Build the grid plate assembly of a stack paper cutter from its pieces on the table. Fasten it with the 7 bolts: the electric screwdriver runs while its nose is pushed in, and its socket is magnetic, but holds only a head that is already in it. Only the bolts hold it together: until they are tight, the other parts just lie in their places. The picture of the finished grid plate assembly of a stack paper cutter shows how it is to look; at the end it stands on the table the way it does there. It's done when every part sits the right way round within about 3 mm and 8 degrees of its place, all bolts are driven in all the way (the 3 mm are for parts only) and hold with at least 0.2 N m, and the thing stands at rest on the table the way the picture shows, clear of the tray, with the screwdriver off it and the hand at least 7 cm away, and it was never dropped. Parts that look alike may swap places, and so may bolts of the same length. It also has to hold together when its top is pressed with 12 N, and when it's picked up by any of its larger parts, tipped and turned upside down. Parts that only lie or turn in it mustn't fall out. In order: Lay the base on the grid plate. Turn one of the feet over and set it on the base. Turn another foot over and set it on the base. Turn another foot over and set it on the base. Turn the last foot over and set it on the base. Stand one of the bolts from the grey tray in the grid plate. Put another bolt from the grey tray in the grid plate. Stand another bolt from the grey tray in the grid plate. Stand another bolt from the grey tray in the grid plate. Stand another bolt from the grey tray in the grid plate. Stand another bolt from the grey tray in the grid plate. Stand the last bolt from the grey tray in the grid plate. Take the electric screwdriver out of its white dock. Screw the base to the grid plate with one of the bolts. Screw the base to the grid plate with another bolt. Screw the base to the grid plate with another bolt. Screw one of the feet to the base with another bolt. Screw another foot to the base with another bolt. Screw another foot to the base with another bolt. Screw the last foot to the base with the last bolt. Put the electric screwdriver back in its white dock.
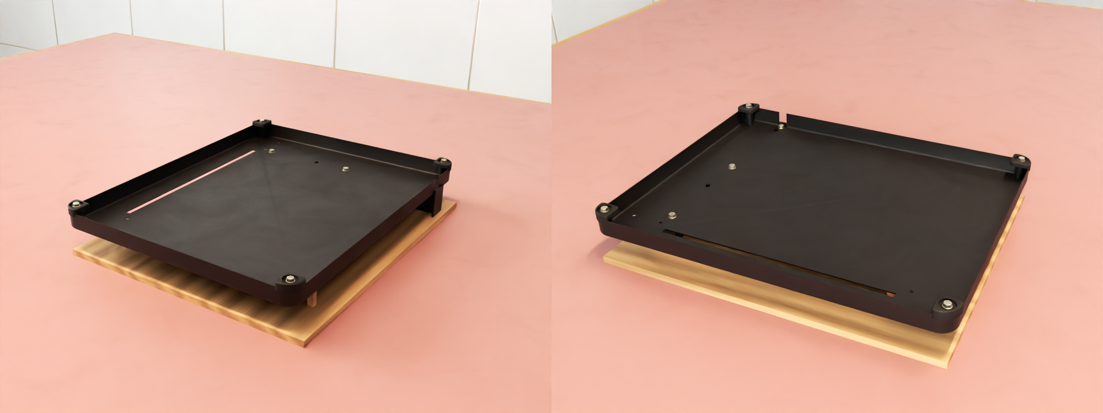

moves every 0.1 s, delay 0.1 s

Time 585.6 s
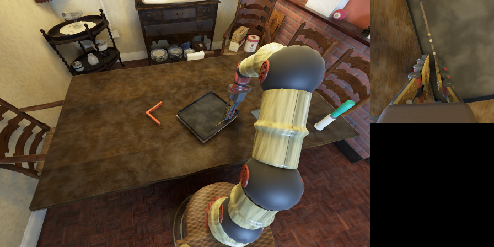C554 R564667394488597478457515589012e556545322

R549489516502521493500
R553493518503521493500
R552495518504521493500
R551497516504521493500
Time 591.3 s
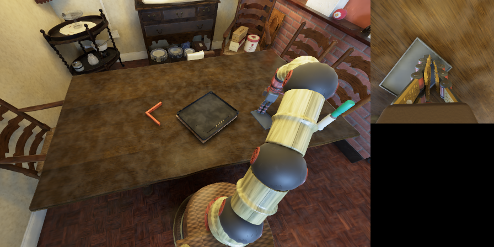C554 R623681415500600500540500592006e581561333

R477462490500494497500
R466465485500491496500
R459473482499488495500
R456481480499487495500
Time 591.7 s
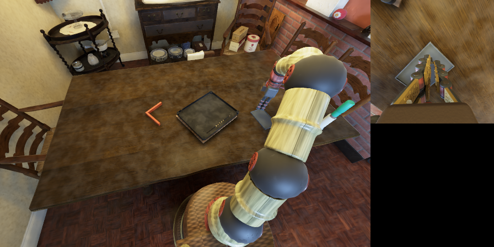C554 R615668412505600500532498595006e573551326

R454488481498486495500
R451493481498486495500
R449497480497485495500
R448498478497484495500
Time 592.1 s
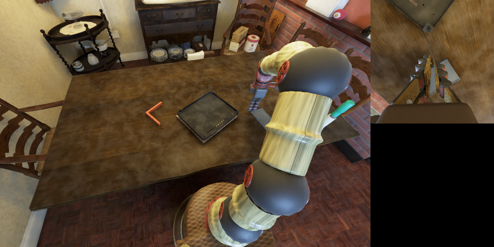C554 R597663404513599501513498599006e561542316

R448499478497484495500
R449498479497484495500
R452498480496484495500
R453499479496483495500
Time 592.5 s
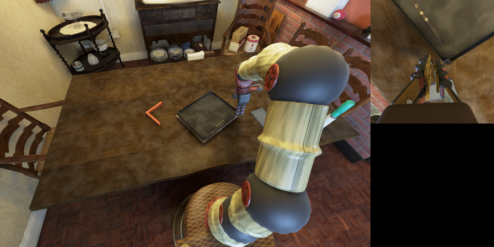C554 R576663396521598501490501599006e551537308

R453502479495483495500
R453504479495483495500
R457508481495484496500
R464512483495486497500
